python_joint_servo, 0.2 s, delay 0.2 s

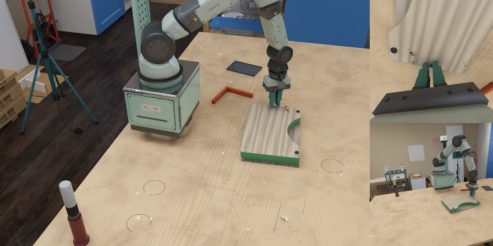R joints -23 51 8 111 -20 19 -73, 384 189 822, 0 0 -100, -87 -50 0, 14. Camera 557 -1236 1749, -30 76 -58, 94 34 -5
arm.servo_j([-0.403, 0.894, 0.145, 1.939, -0.343, 0.337, -1.277])
arm.gripper.move(0.014)

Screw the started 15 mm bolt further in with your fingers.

arm.servo_j([-0.406, 0.912, 0.139, 1.931, -0.346, 0.325, -1.274])
